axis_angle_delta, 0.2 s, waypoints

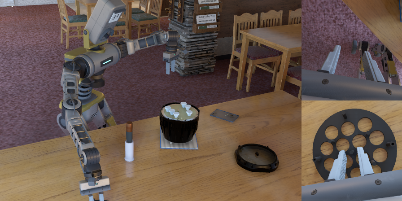R 531 -673 24, 33 -29 -90, -65 -76 0, 24. L 372 269 255, -1 0 -100, -10 -100 0, 46. Base. Camera 1179 -1481 991, -42 79 -44, 88 48 2

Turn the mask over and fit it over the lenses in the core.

right position: 0.0 0.0 0.0; rotation: 0.58 0.80 -0.17 0.5
left position: 0.0 0.0 0.0; rotation: 0.39 -0.17 -0.90 0.9
base: 0.1 0.0 0.0
